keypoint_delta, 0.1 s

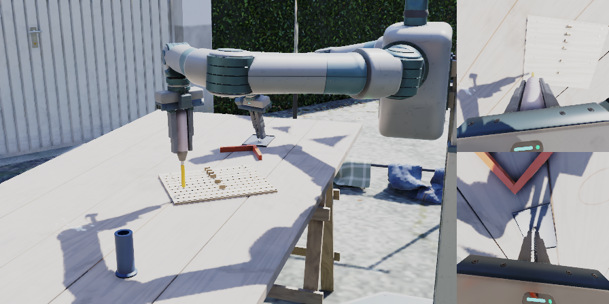R 116 589 2152, 21 95 23, -74 0 68, 7. L -140 466 1580, 0 100 0, 86 -1 51, 35. Base. Camera 618, 0 29 96, 100 2 0

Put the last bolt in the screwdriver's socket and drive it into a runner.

R500500500504500497497500503 L501502500469500482529499518 B500500500
